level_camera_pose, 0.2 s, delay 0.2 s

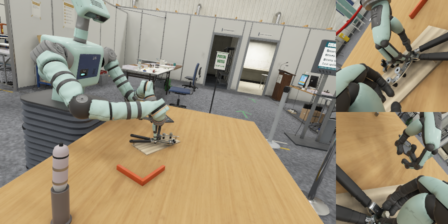R -4 408 857, 0 100 0, 18 0 98, 12, tips 12 27 104, 20 52 105, 5 52 106. L -27 384 967, 0 100 1, -75 -1 67, 4, tips 14 -27 90, 15 -52 92, 5 -36 62. Base. Camera 449, 4 30 95, 99 -14 0
R499602464500600500518500598012t500500500i500500500m500500500 L493596492500600501425499567004t500500500i500500500m500500500 B500500500

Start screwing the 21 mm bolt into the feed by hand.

R499602464500600500456500590012 L493596492500600501426499567004
